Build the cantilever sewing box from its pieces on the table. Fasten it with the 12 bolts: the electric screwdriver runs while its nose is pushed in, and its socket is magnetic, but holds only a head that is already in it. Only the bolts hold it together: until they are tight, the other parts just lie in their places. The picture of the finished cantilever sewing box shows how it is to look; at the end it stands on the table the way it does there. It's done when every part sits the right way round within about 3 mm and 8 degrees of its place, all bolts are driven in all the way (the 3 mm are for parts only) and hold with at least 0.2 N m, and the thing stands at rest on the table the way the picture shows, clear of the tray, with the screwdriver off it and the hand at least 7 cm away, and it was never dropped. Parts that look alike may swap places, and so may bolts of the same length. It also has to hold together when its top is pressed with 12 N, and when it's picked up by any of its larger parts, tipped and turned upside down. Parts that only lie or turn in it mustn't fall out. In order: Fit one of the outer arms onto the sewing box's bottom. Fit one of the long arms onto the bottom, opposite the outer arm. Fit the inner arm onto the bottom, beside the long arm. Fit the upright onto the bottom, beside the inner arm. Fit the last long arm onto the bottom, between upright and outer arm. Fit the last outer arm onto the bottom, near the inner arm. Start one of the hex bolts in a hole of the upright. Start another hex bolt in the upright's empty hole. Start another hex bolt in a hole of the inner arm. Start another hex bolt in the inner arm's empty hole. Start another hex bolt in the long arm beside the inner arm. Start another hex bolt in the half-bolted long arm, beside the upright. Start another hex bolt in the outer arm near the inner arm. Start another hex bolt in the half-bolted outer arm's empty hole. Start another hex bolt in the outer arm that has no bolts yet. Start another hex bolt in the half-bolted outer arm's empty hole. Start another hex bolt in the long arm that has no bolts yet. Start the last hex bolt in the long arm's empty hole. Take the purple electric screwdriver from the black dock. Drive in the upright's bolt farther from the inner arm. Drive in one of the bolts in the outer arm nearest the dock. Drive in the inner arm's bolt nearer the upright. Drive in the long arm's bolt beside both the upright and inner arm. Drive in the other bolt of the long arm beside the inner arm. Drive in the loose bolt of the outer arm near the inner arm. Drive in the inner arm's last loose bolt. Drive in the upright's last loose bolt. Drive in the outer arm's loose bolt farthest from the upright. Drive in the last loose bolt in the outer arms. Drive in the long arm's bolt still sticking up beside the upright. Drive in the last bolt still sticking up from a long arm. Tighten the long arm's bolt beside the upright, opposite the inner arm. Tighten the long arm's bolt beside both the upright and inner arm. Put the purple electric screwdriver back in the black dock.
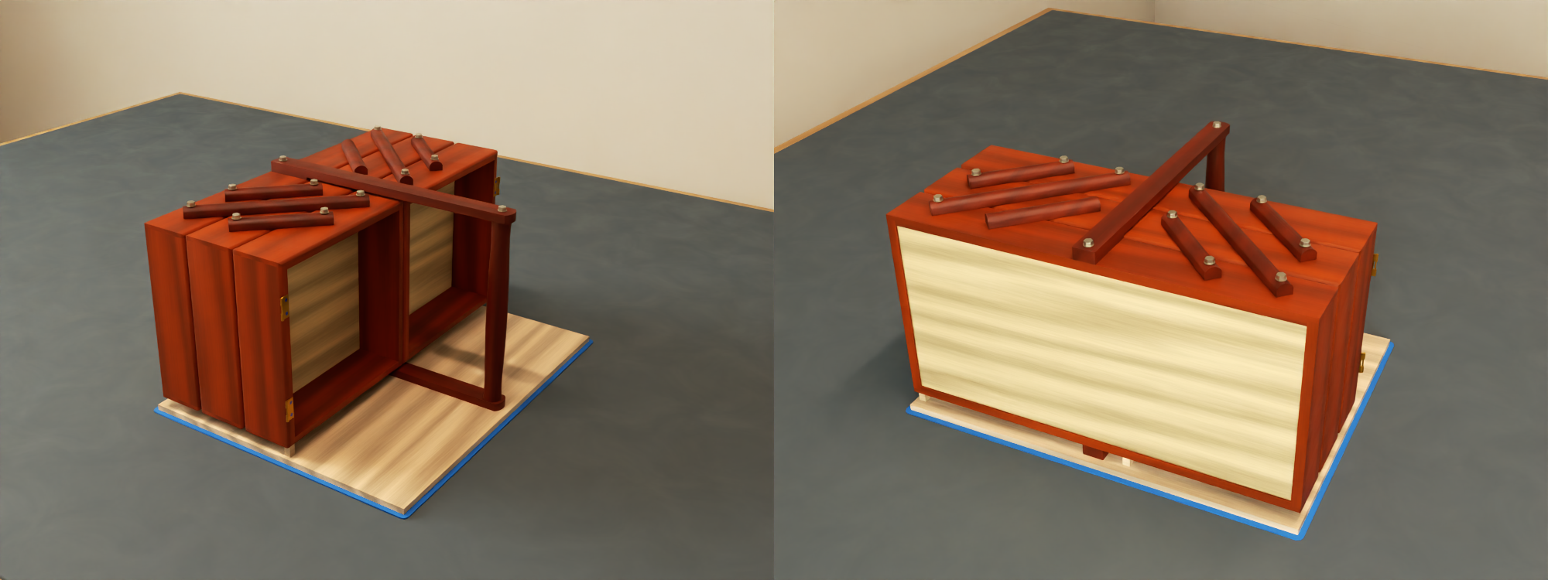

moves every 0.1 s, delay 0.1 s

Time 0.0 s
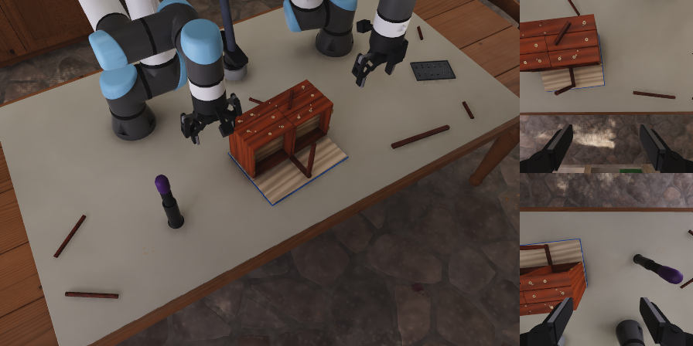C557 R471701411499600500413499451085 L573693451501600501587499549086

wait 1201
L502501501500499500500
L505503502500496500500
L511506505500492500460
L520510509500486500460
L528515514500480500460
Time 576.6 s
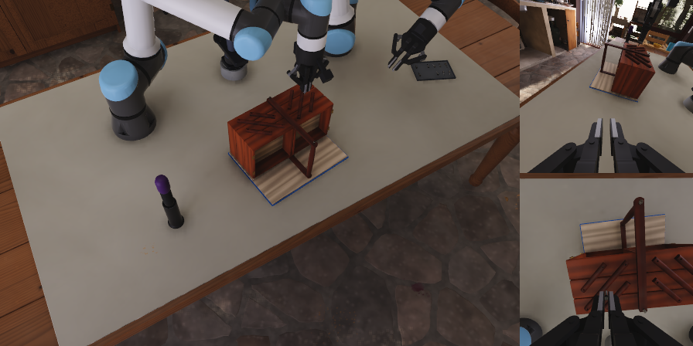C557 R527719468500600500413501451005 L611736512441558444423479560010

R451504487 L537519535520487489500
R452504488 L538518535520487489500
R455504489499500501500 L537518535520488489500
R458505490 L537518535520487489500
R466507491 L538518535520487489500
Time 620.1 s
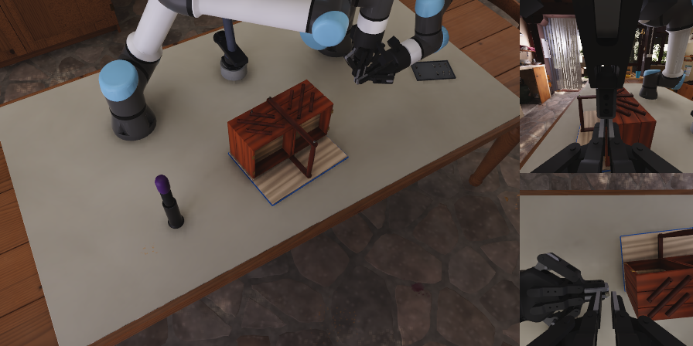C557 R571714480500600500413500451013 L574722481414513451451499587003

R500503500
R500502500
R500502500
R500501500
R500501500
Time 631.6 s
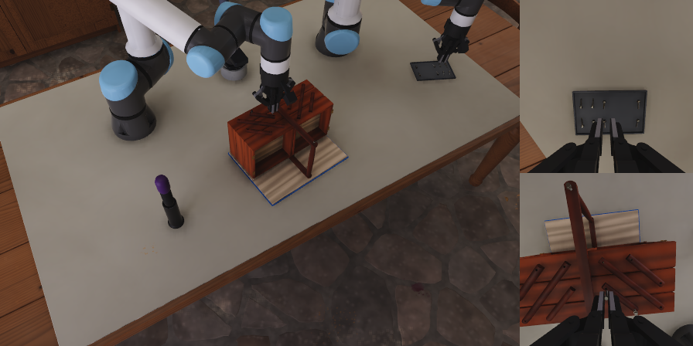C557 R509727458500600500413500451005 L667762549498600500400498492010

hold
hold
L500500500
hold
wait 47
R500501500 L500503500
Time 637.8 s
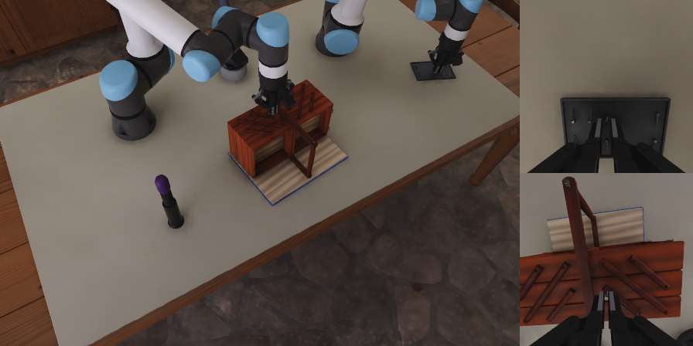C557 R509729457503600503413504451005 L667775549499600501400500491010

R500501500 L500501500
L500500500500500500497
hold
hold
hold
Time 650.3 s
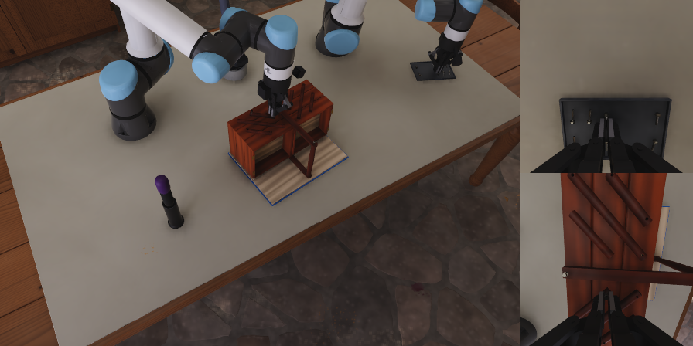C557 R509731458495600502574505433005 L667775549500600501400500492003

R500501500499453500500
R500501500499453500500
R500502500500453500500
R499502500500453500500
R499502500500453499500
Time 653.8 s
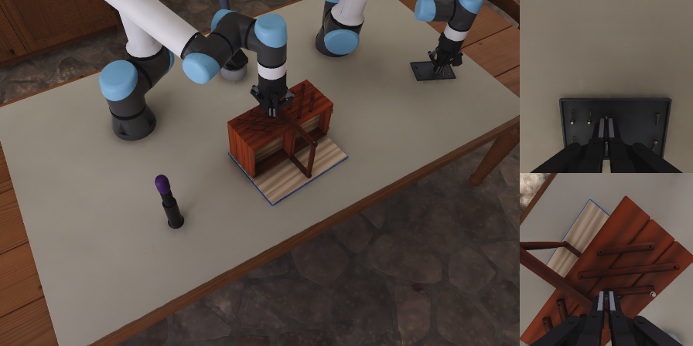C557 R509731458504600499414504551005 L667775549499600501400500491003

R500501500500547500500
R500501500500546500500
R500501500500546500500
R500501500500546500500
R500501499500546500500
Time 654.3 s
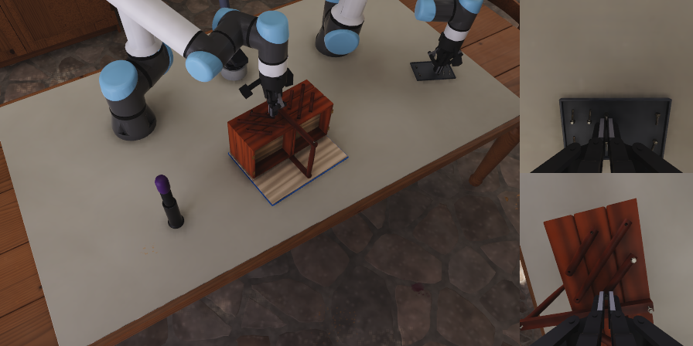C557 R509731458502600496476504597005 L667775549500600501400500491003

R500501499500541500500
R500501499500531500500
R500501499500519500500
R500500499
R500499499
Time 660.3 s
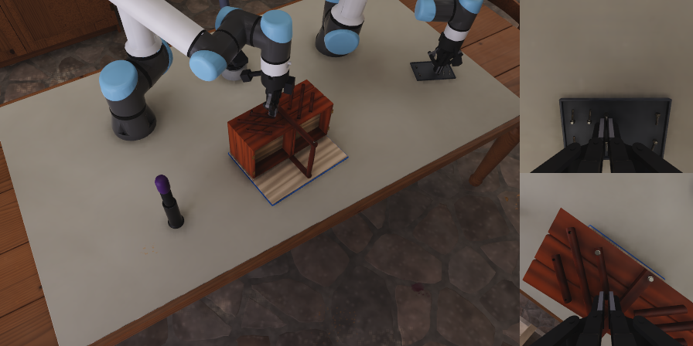C557 R509731458500600495532504594005 L667775549500600501400500491003

R500498499500500500507
hold
R500500501
R500499501 L500499500
R500498500 L500496500
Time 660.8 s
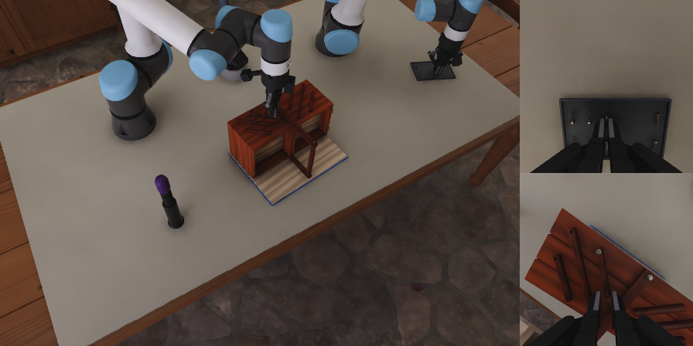C557 R509730458500600495532504594013 L667775549499600501400500491003

R500494500 L499491500
R501490501500499500500 L498485499499501500500
R506486502500494500500 L493479495497502502500
R512484504500487500500 L485475489494504504500
R519485507500479501500 L477476482490507505500
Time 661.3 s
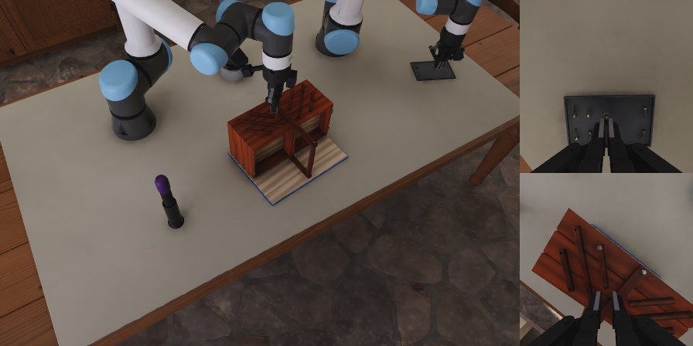C557 R513724459500600495519505598013 L663765546496600494400496496003

R527487510500470501500 L470478476487509507500
R533489513500463501500 L463480472485511509500
R537490514500458501500 L459481470483512510500
R539491514501456501500 L458481468482512510500
R540491514501456501500 L458480468481512510500
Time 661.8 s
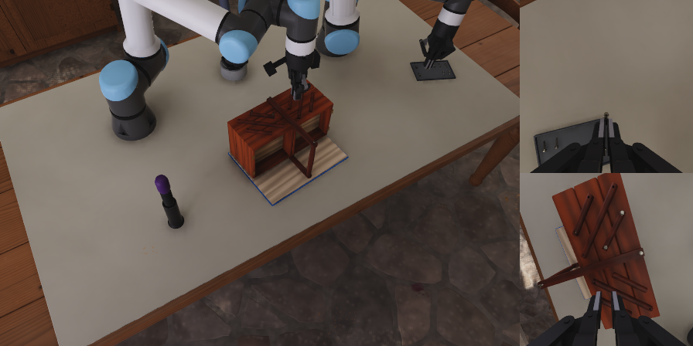C557 R532718466500600497448503586013 L642754530478593469403484520003

R539491513501456500500 L458480469481512510500
R540491514501455500500 L457480468482512511500
R540492514500455500500 L457480468482512511500
R540492514500455500500 L457480469481513511500
R541492515501455501500 L457480469481513511500
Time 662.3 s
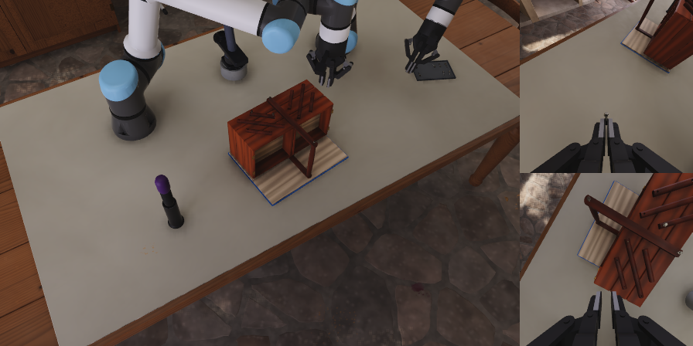C557 R551714473501600498403502526013 L621745515456575451413478544003

R540492515501457501500 L458481470482512510500
R536494514500460500500 L458481470482512510500
R530497511500466500500 L458480470481513511500
R523501508501473500500 L458480469481513511500
R516504505501482500500 L458481469482512511500
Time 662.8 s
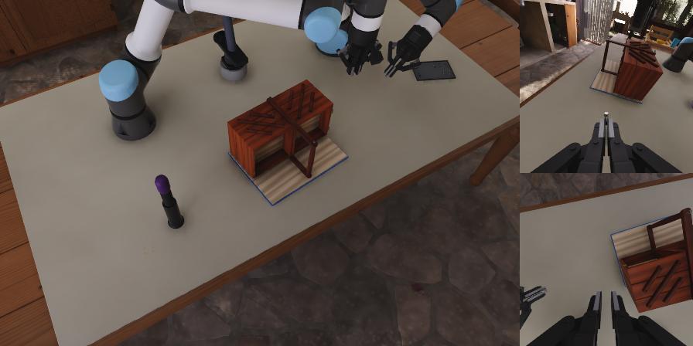C557 R570711479500600500410500456013 L596733497431546444432484571003

R509505503500490500500 L459481470482512511500
R503505501 L460481471482512510500
R501503500 L464484474483510509500
R500501500 L469487478486508508500
L477490483489507507500
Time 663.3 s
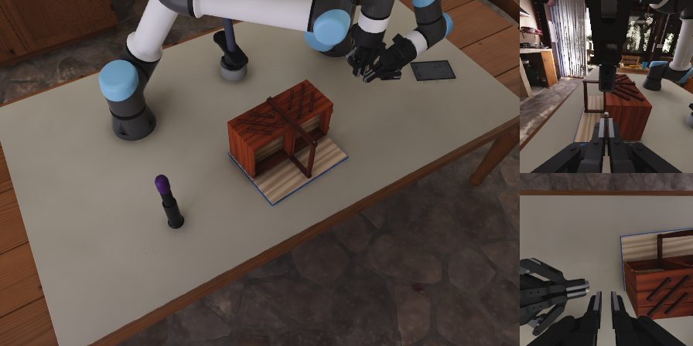C557 R572713480499600500413499451013 L576724484416519450448497586003

L485493490493505505500
L493497495496502503500
L497499497
hold
hold
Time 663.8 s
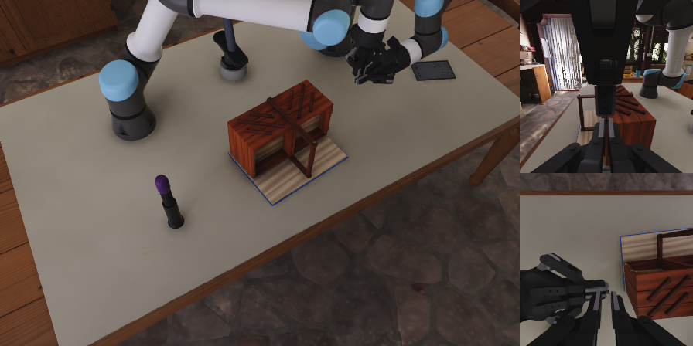C557 R572713480500600500413500451013 L573723481414513451451500587003

hold
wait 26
R500501500
R499502500
R499503500
R498504500
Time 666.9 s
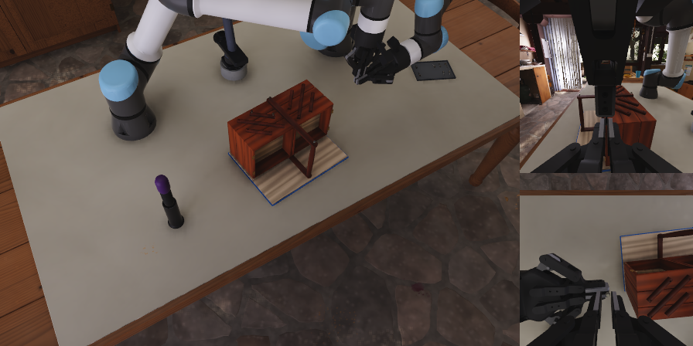C557 R571714480500600500413500451013 L573723481414513451451500587003

R498505500
R499504500
R500503500
hold
R500501500
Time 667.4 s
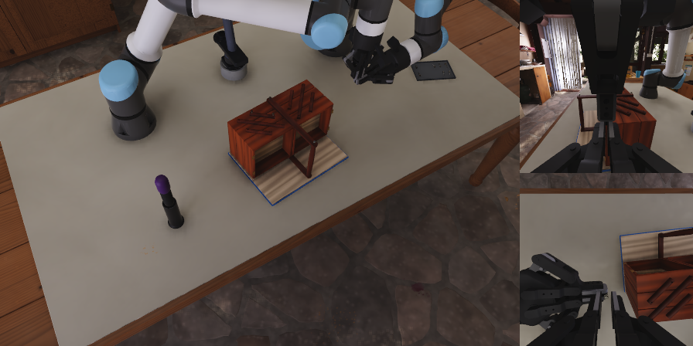C557 R571716480500600500413500451013 L573723481414513451451500587003

hold
hold
R500500500500500500487
hold
hold
L500500500500500500495
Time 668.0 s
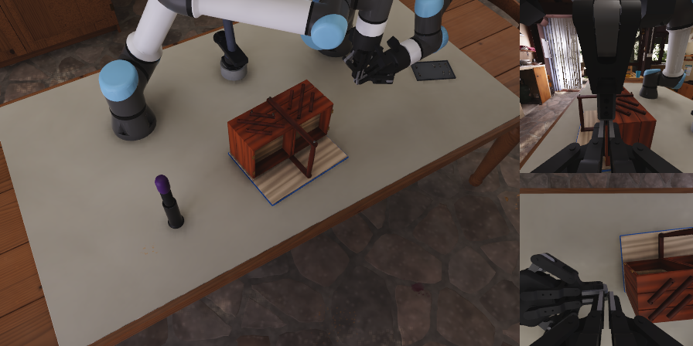C557 R571716480500600500413500451005 L573723481414513451451500587004

hold
hold
hold
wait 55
L500500500500500500514
L500500500500500500508
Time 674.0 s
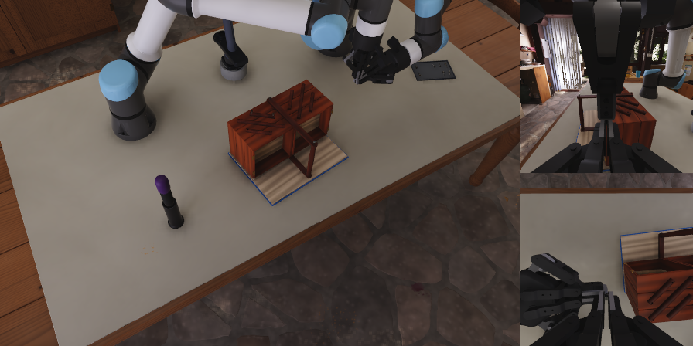C557 R571716480500600500413500451005 L573723481414513451451500587002

hold
hold
L501500500
R499500499 L503499502
R497499498 L507499504
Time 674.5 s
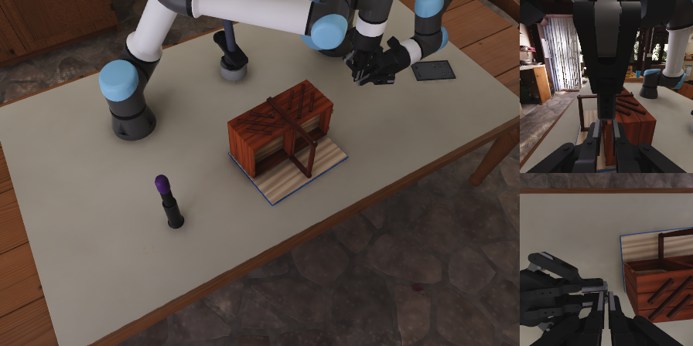C557 R571716480500600500413500451005 L574722482414513451451500587014

R492499496 L512499507500501499500
R485500494 L519500511499503498496
R476501492 L526503517497506494500
R468501490 L533507521495511490500
R460502488 L537511524493516486500
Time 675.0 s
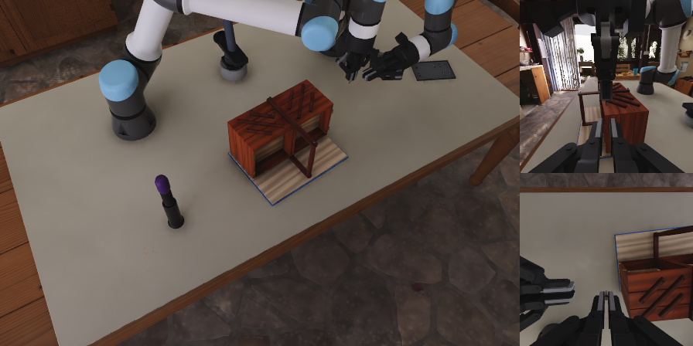C557 R562716477500600500413500451005 L584723488412517456456505590010

R455503487 L540515527491519483500
R453503486 L542517528490521481500
R452503486 L543519528490523480500
R452503485 L542519528490523479500
R452504484 L542519528490523479500
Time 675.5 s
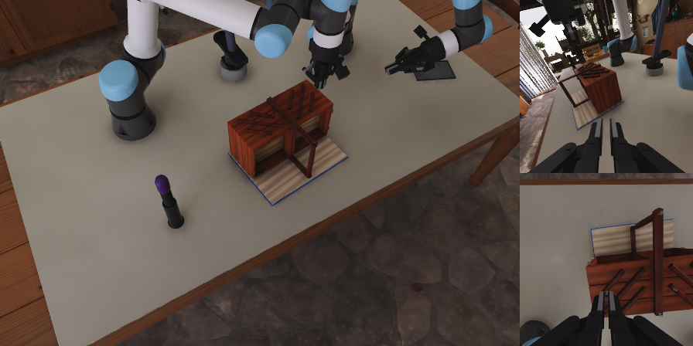C557 R537718470500600500413500451005 L606732503410541483496531595010

R452504485 L543518527490523478500
R452504486 L544519527490524478500
R452503485 L545518528490524478500
R452504485 L544519528490523478500
R452503485 L544519528490523477500
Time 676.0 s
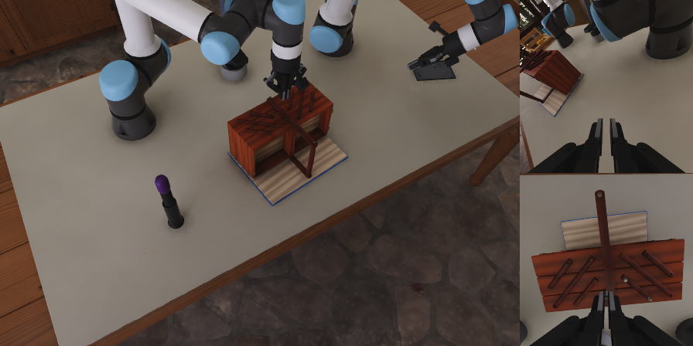C557 R511720462500600500413501451005 L630741518430571505547541579010

R453503485 L545518527490523477500
R457504487 L545518527490523477500
R462506489 L546518528490523477500
R471508491499500501500 L545517528490523477500
R480509493 L544517527490523477500
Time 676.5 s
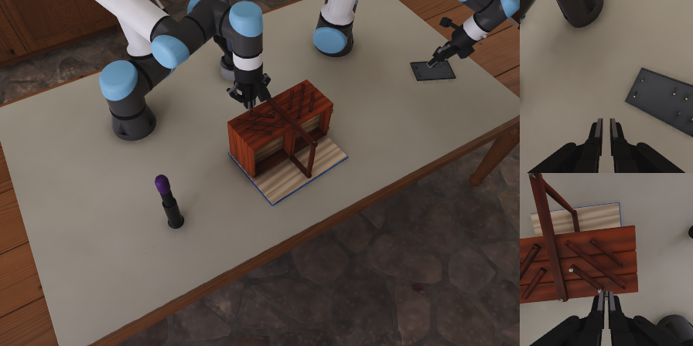C557 R488723455500600501413501451005 L654752533465593510586527543010

R489509496 L540518524491521479500
R495508498 L534517520492518482500
R499505499 L526515515494513486500
R500503500 L518513510496509490500
L509509505498505494500
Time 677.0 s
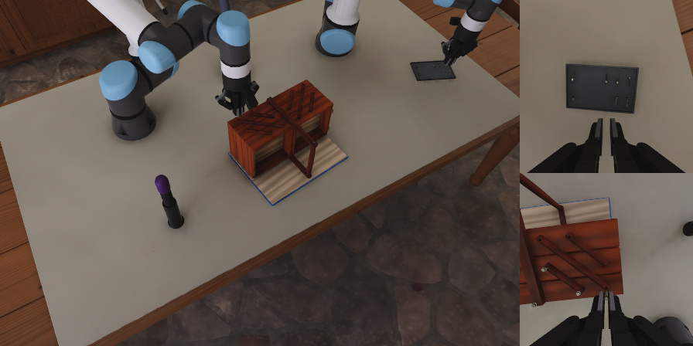C557 R484727453500600500413500451005 L673761544497600501599503510010

R500501500 L503506502
L501503500
L500502500500500499500
hold
hold
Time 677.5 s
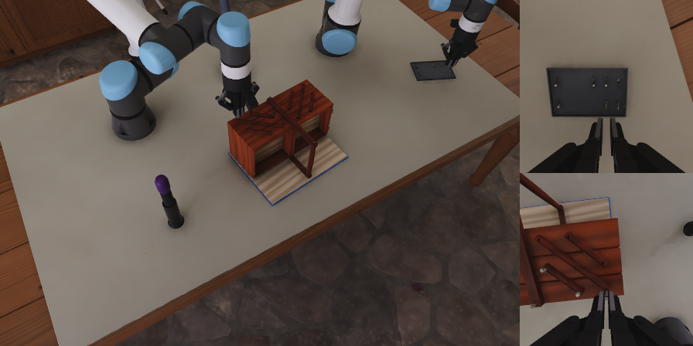C557 R484727453500600500413500451005 L673763544499600500600501508010

hold
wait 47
L500502500
R500501500501500499500 L500505500
R500502499502500498500 L499512500
R500502499502500498500 L499518500
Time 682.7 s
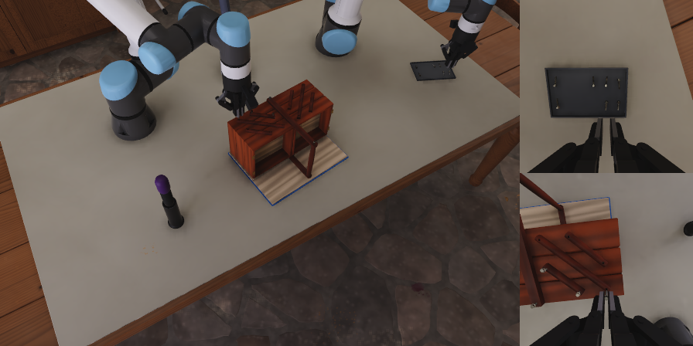C557 R484728453501600501413501451005 L673764544500600500600500508010

R500502500 L500520500
R500502500 L500518500
R500502500 L499514500
L499510500
R500501500 L500506500
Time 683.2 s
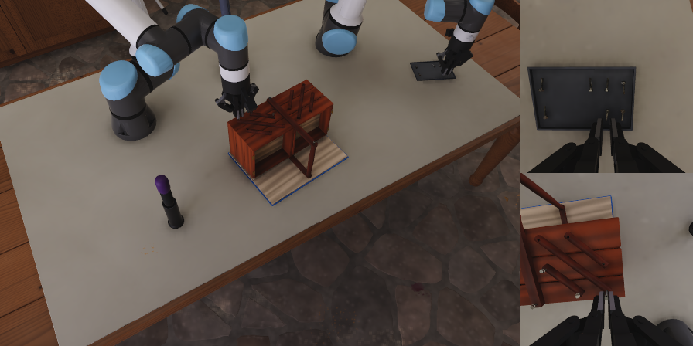C557 R484729453502600502413503451005 L673774544500600500600500508010

R500501500 L500505500
R499502500
L500501500
hold
L500500500500500500497
